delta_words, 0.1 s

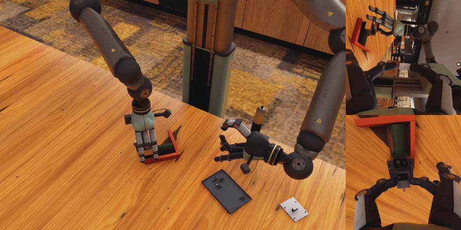R -99 835 749, 0 100 -5, 27 -5 -96, 23, tips 0 -22 129, 23 78 145, 0 19 130, -23 78 145. L 146 690 659, -84 -1 54, 0 -100 -1, 25, tips 0 22 129, 23 -102 129, 0 -21 131, -23 -99 132. Base. Camera 1679, 0 69 73, 100 0 0

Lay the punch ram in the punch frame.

R left 1 down 1 away 1 tipaway 1 tipleft 2 close 15t500510494i500500500m500484492r500500500 L right 0 tipaway 0 close 1t500500500i500500500m500500500r500497497 B500500500
